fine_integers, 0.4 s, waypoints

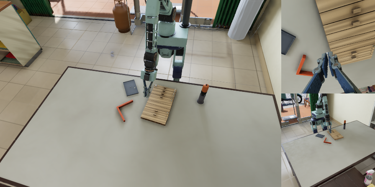R 528 -63 83, 43 -5 -90, 14 99 1, 5. Base. Camera 1201 131 1025, -57 -20 -80, -23 97 -8
52782,-6301,8286,1840,26846,-350,502,0,0,0

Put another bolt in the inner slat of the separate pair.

60354,3270,8505,5358,30352,5,25,1,-2,1
